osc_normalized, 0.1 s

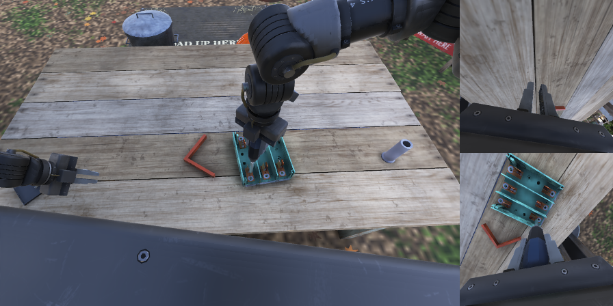R 418 -25 222, 0 0 -100, -55 -84 0, 33. L 326 477 74, 32 -35 -88, 93 -8 37, 13. Base. Head 7 60. Camera 116 8 693, 49 6 -87, 12 -99 0

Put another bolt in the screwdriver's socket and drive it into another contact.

[0.000, 0.000, 0.000, 0.000, 0.000, 0.000, 1.00, -0.031, 0.133, -0.011, 0.000, 0.105, 0.207, 0.76, 0.000, 0.000, 0.000, 0.000, 0.000]
